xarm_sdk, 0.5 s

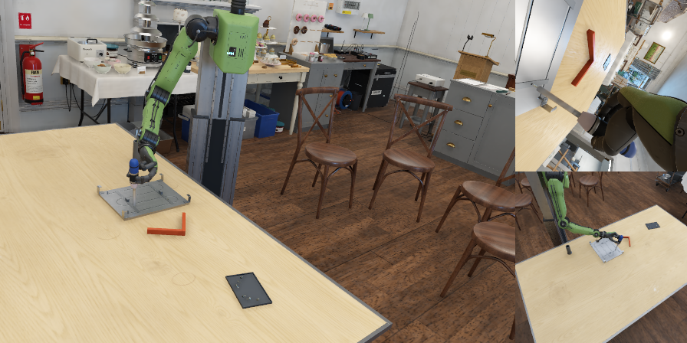R 551 -404 913, 72 -66 -20, 66 75 -12, 25, tips 15 28 124, 23 69 125, 6 69 124, -11 43 56. Base. Camera 2080 -420 1657, -87 27 -40, 23 96 15
arm.set_servo_cartesian([550.9, -403.8, 912.7, -149.3, 76.5, 168.7])
arm.set_gripper_position(225)
arm.move_thumb(15.5, 28.3, 123.5)
arm.move_index(23.0, 68.9, 125.0)
arm.move_middle(6.2, 68.5, 124.3)
arm.move_ring(-10.7, 42.8, 55.8)
base.move(0.0, 0.0, 0.0)

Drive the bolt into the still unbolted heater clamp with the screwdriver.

arm.set_servo_cartesian([551.0, -402.7, 914.1, -147.1, 76.6, 170.9])
arm.set_gripper_position(96)
arm.move_thumb(16.9, 53.4, 114.5)
arm.move_index(21.9, 56.8, 121.7)
arm.move_middle(6.0, 55.6, 119.3)
arm.move_ring(-10.8, 42.8, 55.7)
base.move(-0.1, 0.0, 0.0)
